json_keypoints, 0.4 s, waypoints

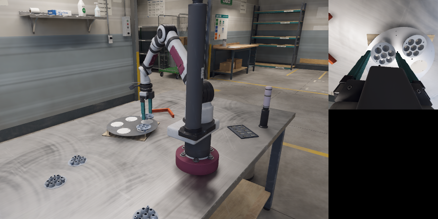R 412 -144 67, -1 0 -100, -32 95 0, 74. Camera -425 704 510, 61 -72 -33, -77 -64 -1
{"arm": {"points": [413.7, -143.1, 186.9, 427.6, -188.0, 66.9, 397.4, -99.0, 66.9]}}

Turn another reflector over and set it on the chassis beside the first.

{"arm": {"points": [415.9, -142.0, 173.3, 428.8, -184.1, 53.1, 401.2, -99.4, 53.5]}}
